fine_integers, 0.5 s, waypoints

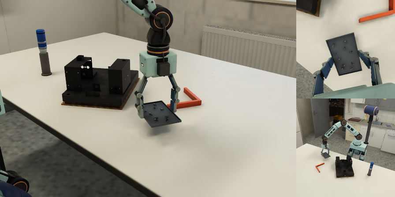R 451 -373 71, 0 0 -100, 90 -43 0, 96. Base. Camera -203 -953 514, 66 62 -42, 69 -73 0
45070,-37310,7149,-26584,-16708,-43,9561,0,0,0

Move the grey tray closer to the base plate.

43132,-40482,3263,-26608,-16730,-30,8369,0,-19,1
